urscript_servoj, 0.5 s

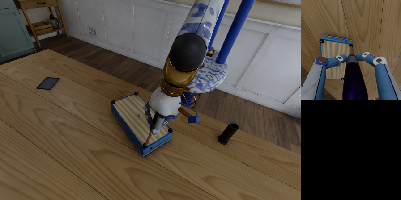R joints -14 35 -9 93 -4 48 52, 580 38 203, 10 -12 -99, 73 -66 15, 24, tips 0 -18 143, 20 11 145, -17 9 144. Torso joints 563. Base. Camera 854 129 577, -67 -30 -68, -48 87 9
servoj([-0.2482, 0.6107, -0.1536, 1.6210, -0.0627, 0.8341, 0.9070])
rq_move(211)
set_thumb([0.000, -0.018, 0.143])
set_index([0.020, 0.011, 0.145])
set_middle([-0.017, 0.009, 0.144])
set_torso([0.563])
set_base([0.000, 0.000, 0.0000])

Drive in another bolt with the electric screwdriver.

servoj([-0.2441, 0.6234, -0.1526, 1.6209, -0.0605, 0.8221, 0.9042])
rq_move(238)
set_thumb([0.000, -0.005, 0.137])
set_index([-0.006, -0.002, 0.129])
set_middle([0.009, 0.000, 0.127])
